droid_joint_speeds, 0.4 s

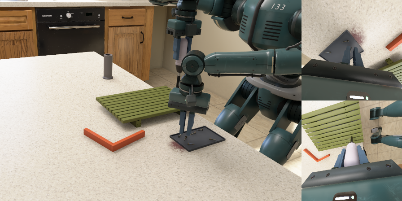R joints 98 26 -86 102 -81 96 -14, 425 -61 209, 1 0 -100, -100 0 -1, 33. L joints 83 27 -95 76 -94 81 -92, 539 136 43, -1 0 -100, 61 -79 0, 10. Torso joints 323. Base. Camera 1110 766 490, -52 -76 -39, -84 54 7

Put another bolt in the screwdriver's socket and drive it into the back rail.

[-0.03, 0.01, -0.02, 0.01, -0.03, -0.03, 0.00, 1.00, 0.00, 0.00, 0.00, 0.00, 0.00, 0.00, 0.00, 0.91, 0.000, 0.000, 0.000, 0.000]
